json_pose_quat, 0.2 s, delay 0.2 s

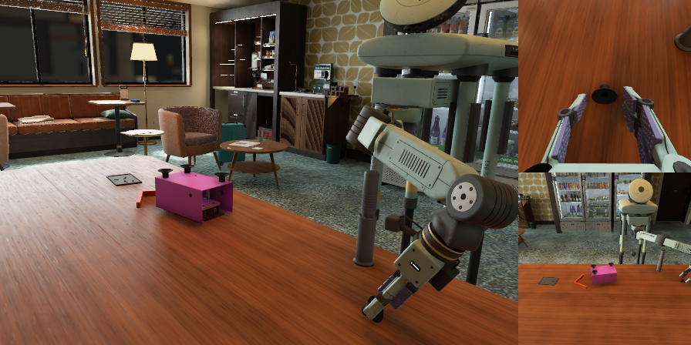R 739 343 41, 7 -51 -86, -99 -13 0, 58. Base. Camera 1305 698 419, -61 -76 -24, -78 62 2
{"arm": {"position": [0.739, 0.343, 0.041], "rotation": [0.176, 0.725, -0.635, 0.202], "gripper": 0.058}, "base": [0.000, 0.000, 0.000]}

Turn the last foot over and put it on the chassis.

{"arm": {"position": [0.739, 0.336, 0.030], "rotation": [0.176, 0.722, -0.638, 0.201]}}
